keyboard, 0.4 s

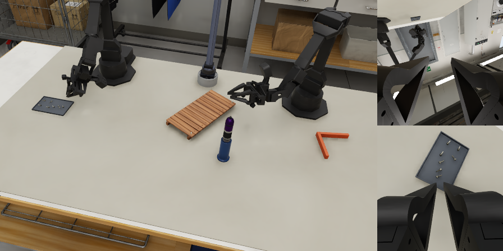R -472 813 1028, -56 83 2, -27 -20 94, 11. L 191 691 908, -99 -1 -13, 13 -26 -96, 36. Camera 887, 3 69 73, 100 -4 0

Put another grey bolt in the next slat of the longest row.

R> a41 f6 s5 k5 e15 j1
